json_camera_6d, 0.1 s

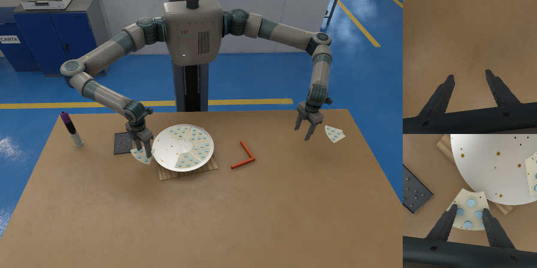R -270 82 1288, 0 67 74, 77 47 -43, 57. L 520 -5 1407, 0 68 74, 44 66 -61, 70. Base. Camera 1109, 0 -67 -74
{"right": {"position": [-0.270, 0.082, 1.288], "rotation": [0.641, -0.566, 0.518, 0.767, 0.474, -0.432], "gripper": 0.057}, "left": {"position": [0.520, -0.005, 1.407], "rotation": [0.900, -0.321, 0.294, 0.436, 0.663, -0.609], "gripper": 0.070}, "base": [0.000, 0.000, 0.000]}

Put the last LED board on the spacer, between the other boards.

{"right": {"position": [-0.226, 0.076, 1.289], "rotation": [0.674, -0.545, 0.499, 0.739, 0.499, -0.453], "gripper": 0.052}, "left": {"position": [0.585, -0.015, 1.422], "rotation": [0.952, -0.225, 0.207, 0.306, 0.702, -0.643], "gripper": 0.070}, "base": [0.000, 0.000, 0.000]}
